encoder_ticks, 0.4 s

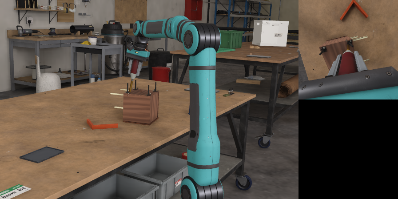R joints 34 2 92 9 81 42, 613 -326 262, 17 7 -98, 96 23 18, 35. Base. Camera -501 1337 555, 51 -83 -21, -85 -53 3
2430,2070,3090,2150,2964,2525,35,0,0,2048

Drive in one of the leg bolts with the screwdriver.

2385,2104,3042,2062,3036,2448,0,0,0,2048
